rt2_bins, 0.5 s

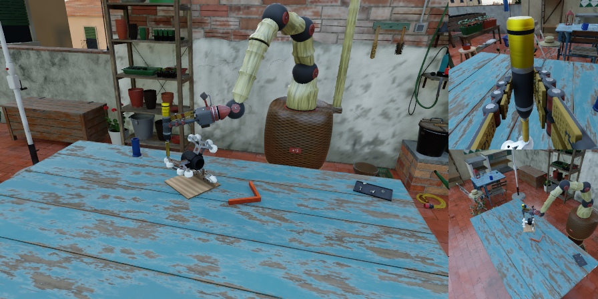R 609 -516 274, 36 -91 -20, -93 -36 0, 30. Base. Camera 1643 -17 664, -89 -22 -41, -25 97 2

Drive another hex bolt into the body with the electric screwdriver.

0 128 128 124 128 128 128 255 128 128 128
